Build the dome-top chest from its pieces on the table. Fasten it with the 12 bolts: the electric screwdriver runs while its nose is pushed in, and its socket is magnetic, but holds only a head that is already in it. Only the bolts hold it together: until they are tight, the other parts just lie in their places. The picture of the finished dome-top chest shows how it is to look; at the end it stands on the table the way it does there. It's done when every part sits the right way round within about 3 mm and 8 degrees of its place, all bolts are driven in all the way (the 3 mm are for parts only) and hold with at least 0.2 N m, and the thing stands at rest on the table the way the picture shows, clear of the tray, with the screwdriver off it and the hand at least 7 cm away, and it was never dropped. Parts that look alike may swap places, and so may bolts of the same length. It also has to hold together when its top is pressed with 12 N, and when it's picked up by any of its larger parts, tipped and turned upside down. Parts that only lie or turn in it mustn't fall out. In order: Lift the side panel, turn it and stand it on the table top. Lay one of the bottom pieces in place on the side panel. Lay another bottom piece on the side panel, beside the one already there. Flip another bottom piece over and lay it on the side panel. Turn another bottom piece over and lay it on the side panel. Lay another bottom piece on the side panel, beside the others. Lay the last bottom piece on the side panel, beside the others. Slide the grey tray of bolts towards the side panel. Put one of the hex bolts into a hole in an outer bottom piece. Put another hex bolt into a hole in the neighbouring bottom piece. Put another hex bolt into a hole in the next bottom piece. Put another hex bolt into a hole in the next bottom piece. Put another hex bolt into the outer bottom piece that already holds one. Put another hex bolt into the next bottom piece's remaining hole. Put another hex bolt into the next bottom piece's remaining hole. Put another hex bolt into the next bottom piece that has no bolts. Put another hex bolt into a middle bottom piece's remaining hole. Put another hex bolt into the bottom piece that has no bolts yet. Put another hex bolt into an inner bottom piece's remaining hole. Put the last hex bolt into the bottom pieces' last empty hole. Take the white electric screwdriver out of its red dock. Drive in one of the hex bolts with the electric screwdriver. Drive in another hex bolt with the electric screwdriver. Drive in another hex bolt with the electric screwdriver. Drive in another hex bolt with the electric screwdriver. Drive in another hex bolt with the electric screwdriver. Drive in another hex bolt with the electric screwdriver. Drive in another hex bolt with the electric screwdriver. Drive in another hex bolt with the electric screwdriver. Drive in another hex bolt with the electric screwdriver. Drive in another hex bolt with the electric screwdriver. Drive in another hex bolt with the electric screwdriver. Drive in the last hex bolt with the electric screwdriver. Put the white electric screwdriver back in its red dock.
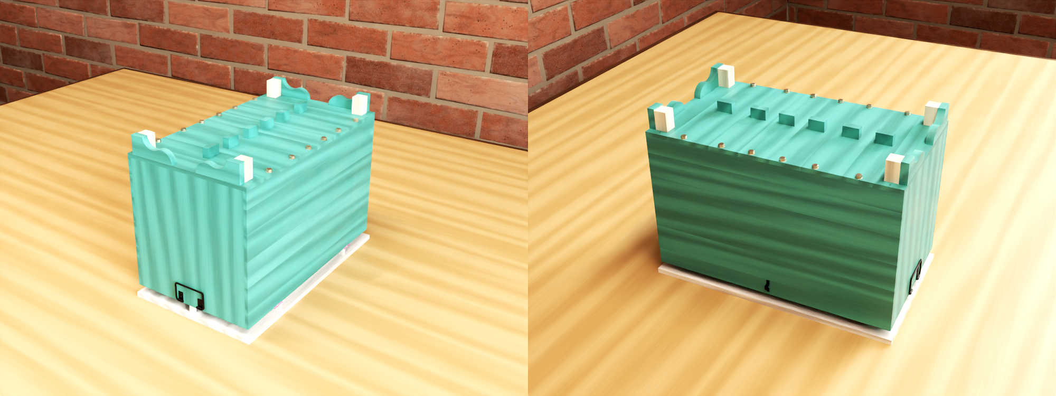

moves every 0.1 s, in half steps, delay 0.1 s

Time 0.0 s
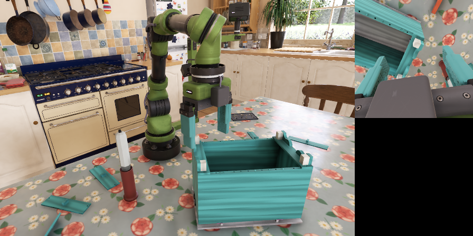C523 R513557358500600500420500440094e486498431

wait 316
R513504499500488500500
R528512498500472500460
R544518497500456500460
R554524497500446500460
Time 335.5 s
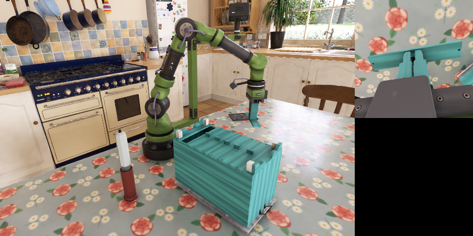C523 R573589459499600498491498400007e506499453

R435440440496522502500
R433442439497524500500
R433446436497524500500
R431448435497524500500
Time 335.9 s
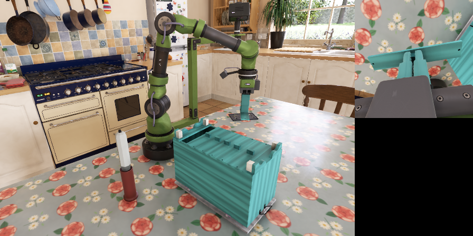C523 R560576446498600496474496403007e490494455

R427454434496524499500
R424460434496526499500
R422468433498526499500
R422476430501526498500
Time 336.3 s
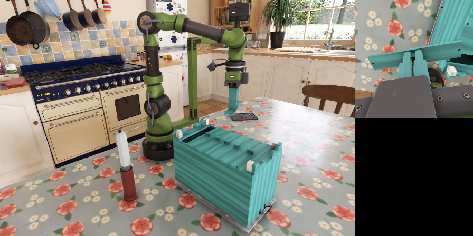C523 R544566432499600494457494410007e475492459

R421482432501526498500
R418488433501528498500
R418496433501528496500
R421508435502526497500
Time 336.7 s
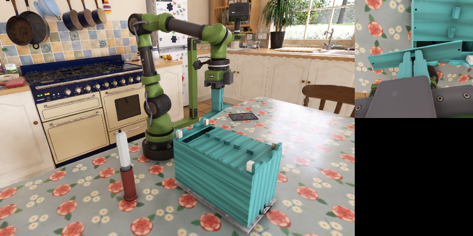C523 R527563417500600496440497420007e466493464

R433528446503524500500
R448548459504520501500
R471552479504512501500
R489542495
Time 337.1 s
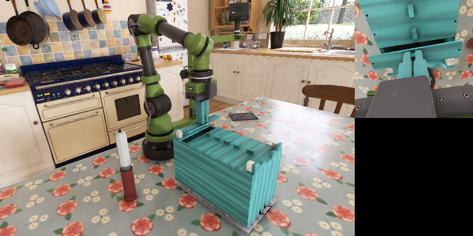C523 R515570406501600499428500431007e465493465

R500524500
R500508500
hold
R500498500500502500500
hold
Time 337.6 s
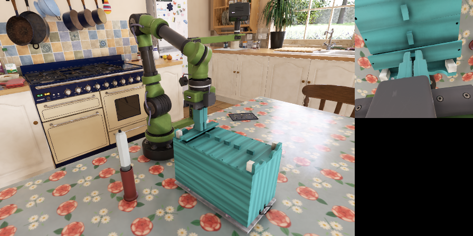C523 R514574406500600499427500431007e467493463

hold
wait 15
R500502500
R499508502490500490500
R499514502480500480500
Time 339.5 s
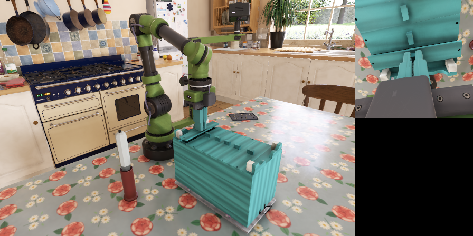C523 R514575406501600499427500432007e467493463

R499512502483500485500
R499510502
R498506503498500499500
R498502503500500500500
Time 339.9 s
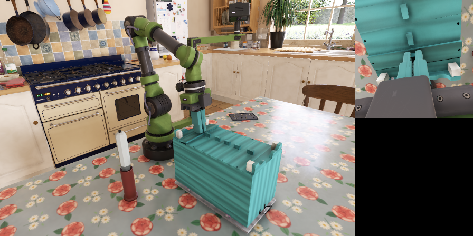C523 R514577407510599490427500432007e461494468

R499502502505500506500
R499504502513500512500
R500504500515500513500
R498508499513500512500
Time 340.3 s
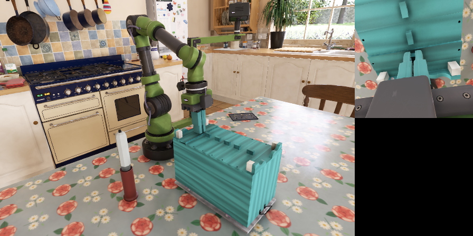C523 R514577407505600495427500432007e463494467

R500510500
R502512501503500502500
hold
R500512500
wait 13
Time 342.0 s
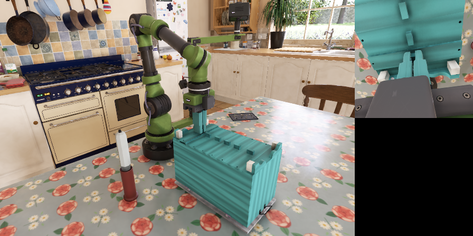C523 R514577407501600499427500432007e467493463

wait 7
R500506500
R500498500
R501496498493500492500
R504494498480500483500
R503500500482500484500
R500504500491500491500
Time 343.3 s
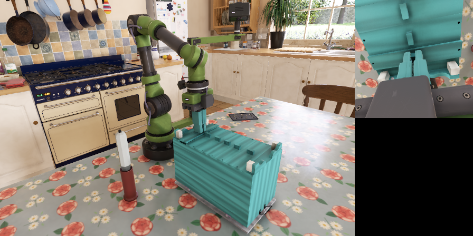C523 R514576407506600493427500432007e463494467

R497506500
R498502503
R498502503504500505500
R499504502512500511500
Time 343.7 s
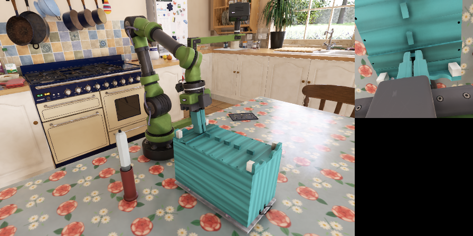C523 R514577407510599490427501432007e461494469

R500504500515500513500
R498506499513500512500
R500506500509500509500
hold
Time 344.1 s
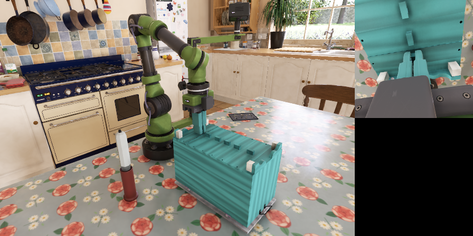C523 R514578407502600498427500432007e466493464

R502504501
hold
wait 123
R500504500500500500515
R500504500500500500507
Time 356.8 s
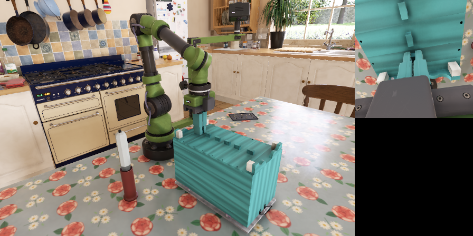C523 R514578407500600500427500432007e467493463

hold
hold
hold
hold
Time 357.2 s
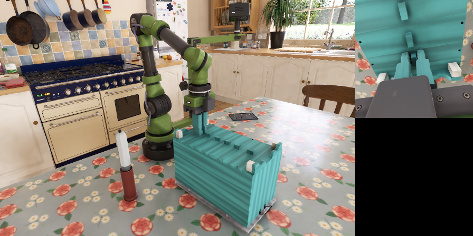C523 R514578407500600500427500432014e468493463

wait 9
R500498500
R502484501
R503466502498500499540
R513450517496498499540
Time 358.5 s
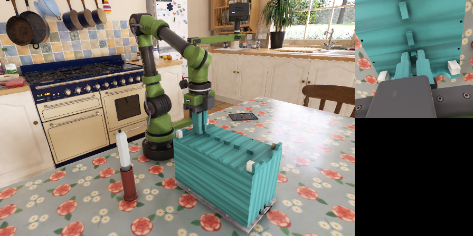C523 R514576407500600500427500432014e467493463

R524442538493494500540
R537452562487490501540
R546470576482488501540
R549486583480488503534
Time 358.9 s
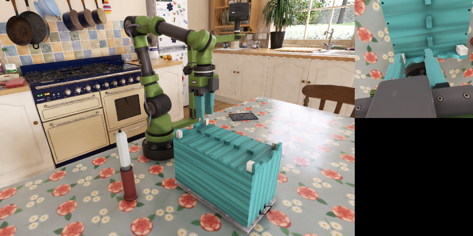C523 R520566417500600492430495429044e461494469

R550496584482488504500e484504501
R555504585484486505500
R556510583485486504500
R557514581488486503500
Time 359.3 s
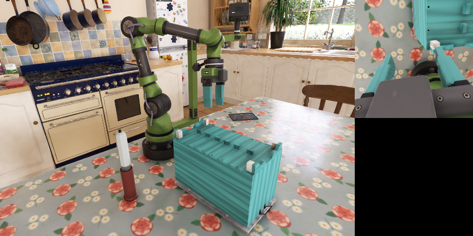C523 R531565435499598478438482424070e458495470

R559520583489486505500
R559524583492484504500
R559524583495482504500
R559526583498482503500
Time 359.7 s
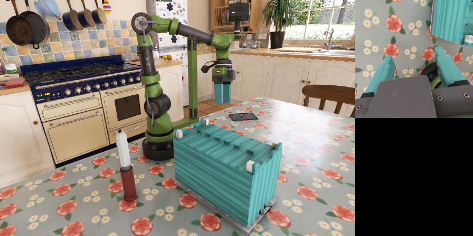C523 R543569453498595470447474419070e467493465

R557530584500482503500
R559534583505482504500
R559536583508480503500
R557536581509480501500
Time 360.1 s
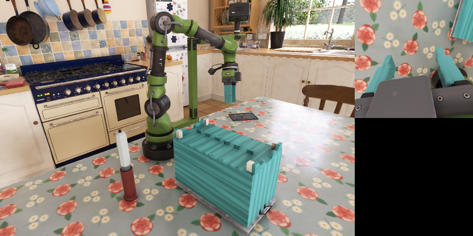C523 R554576471499595470459473413070e486493459

R557536581510480503500
R559540583513480502500
R557542584516480502500
R556542583517478500500
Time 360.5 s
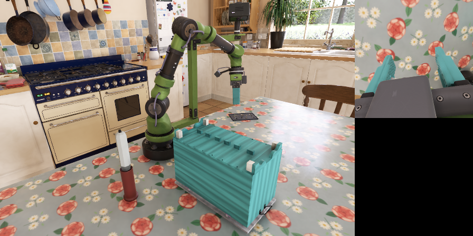C523 R566584490501598478473479406070e506498457

R556542583519478501500
R555544585519480501500
R552546585519480501500
R550546584517480500500
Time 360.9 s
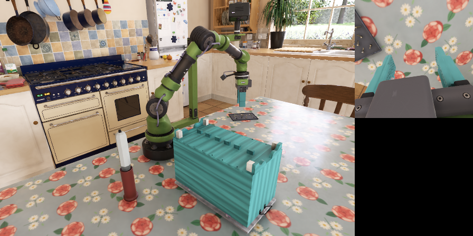C523 R577593508502600491488491401070e522508461

R550548584516480499500e566568521
R545552577513482499500e570580516
R539554568510486500500e563586516
R526550546504488501500e547572517
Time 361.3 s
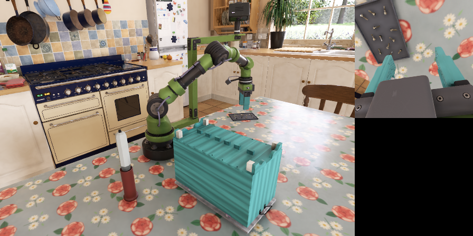C523 R586603526501600501501501400070e536522466

R513544522499492502500e531554512
R506530505496496502500
hold
hold
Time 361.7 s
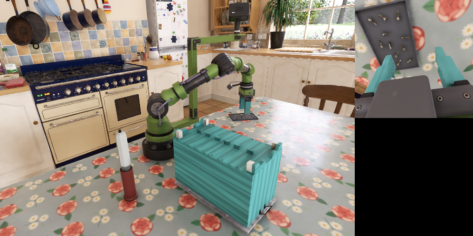C523 R588610531500600500506500400070e543534470

hold
hold
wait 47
R500504500500500500460
R498512499500500500460
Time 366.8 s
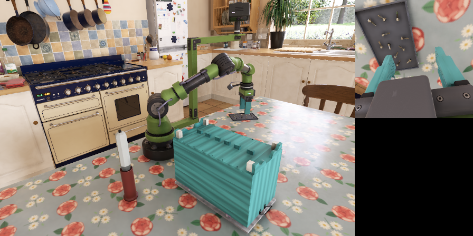C523 R588610531500600500506500400070e543534470

R497518498500500500460
R500520497
R501522498500500500460
R500522500500500500460
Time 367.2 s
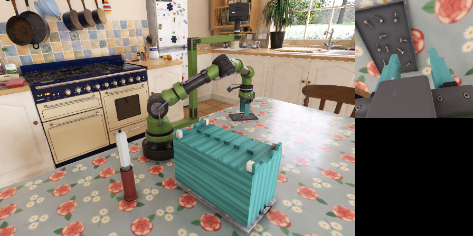C523 R588614530500600500506500400043e544535469

R499520502500500500472
R500520500
R500520500
R500520500
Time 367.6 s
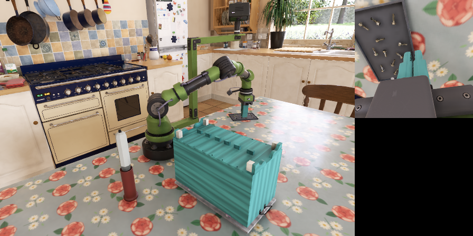C523 R588619530500600500506500400006e545537470

R500518500
R500516500
R500512500
R500508500
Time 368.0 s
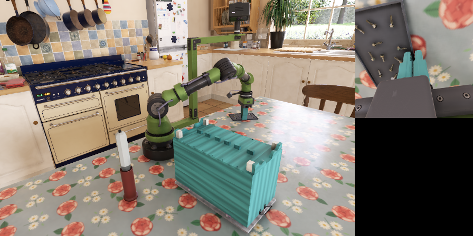C523 R588622530500600500506500400006e546539470

R500506500
hold
hold
R500500500500500500494
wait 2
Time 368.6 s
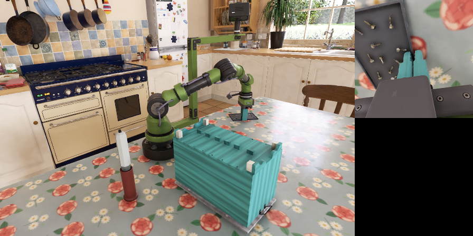C523 R588623530500600500506500400006e546540470

hold
hold
hold
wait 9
R499500494e503504490
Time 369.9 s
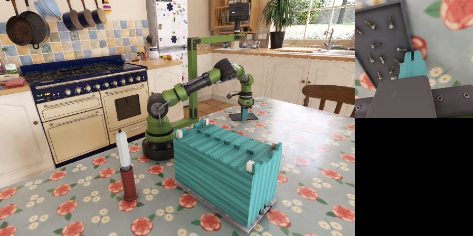C523 R588623530500600500505500400003e546540470

R499502487
R498502479
R498502472
R499502467
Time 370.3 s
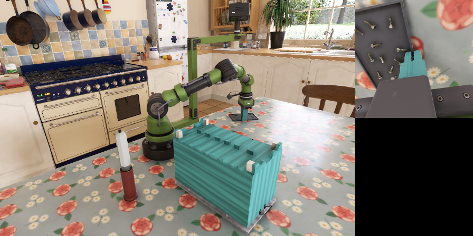C523 R588623529500600501506501400003e546540468

R499502464
R499502464
R500502460
R498502459
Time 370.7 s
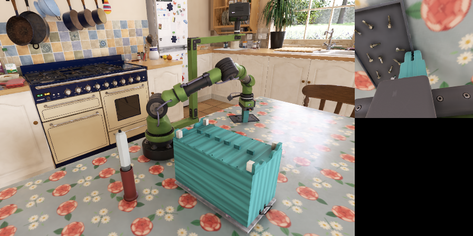C523 R587623523500600502506502400003e546538463

R498502459
R496502458
R497502456
R497502456
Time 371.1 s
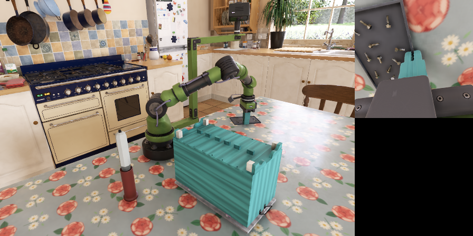C523 R587623516500600502507502400003e545536457

R497504453
R497504453
R498504449
R498504449
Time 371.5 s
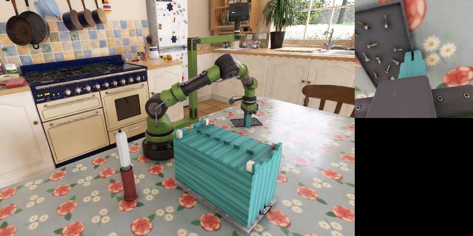C523 R587623509501600502507502400003e544533452

R498502449
R496502448
R497502450e490494466
R497502450
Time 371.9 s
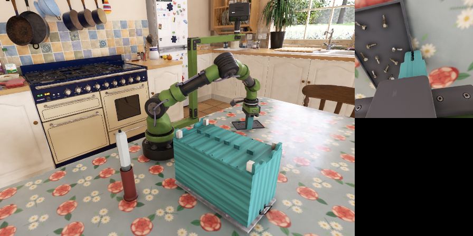C523 R586623500500600501506501400003e542531446

R497502450
R497502450
R498504452
R497504450
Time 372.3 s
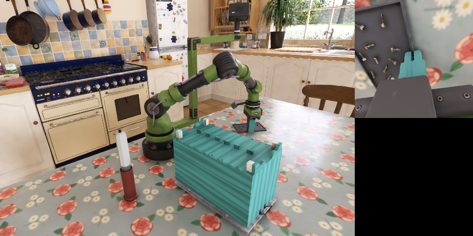C523 R585623492500600501506501400003e540530440

R497502450
R497502450
R498504452
R497504456
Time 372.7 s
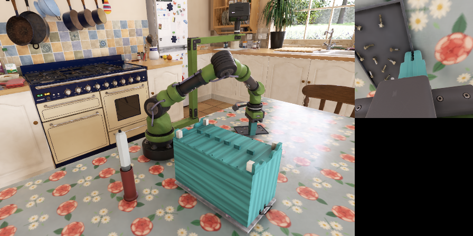C523 R585623484500600501506501400003e537528435

R496504458
R497504460
R497502463
R497502463
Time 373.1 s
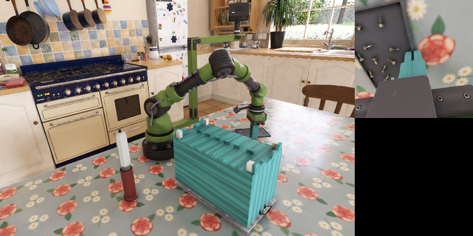C523 R585623476500600501506501400003e534527430

R498502466
R496502468
R497502470e491502481
R497504473
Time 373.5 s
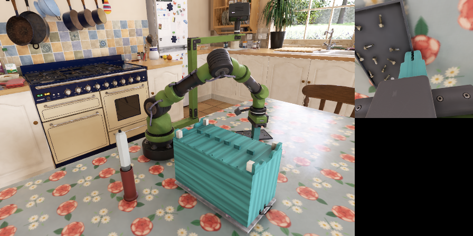C523 R584623471500600501506501400003e532526428

R498504476
R498504479
hold
hold
